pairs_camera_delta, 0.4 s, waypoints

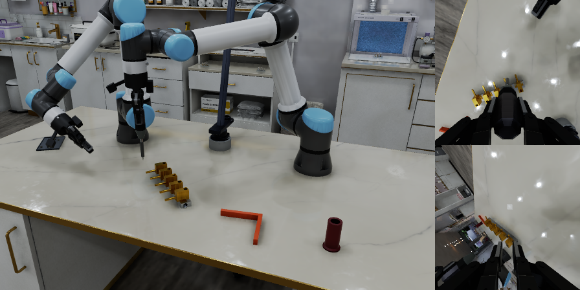R -486 5 1389, 75 65 -14, -17 39 91, 17. L -265 -99 1267, -1 92 40, -11 -40 91, 34. Camera 674, 1 -92 -39

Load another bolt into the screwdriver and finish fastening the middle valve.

R: position x=-58 y=-20 z=+22 rotation rx=-14.6 ry=-17.4 rz=+10.2 | L: position x=+32 y=+10 z=-6 rotation rx=-0.1 ry=-7.2 rz=-3.1 grip=-34
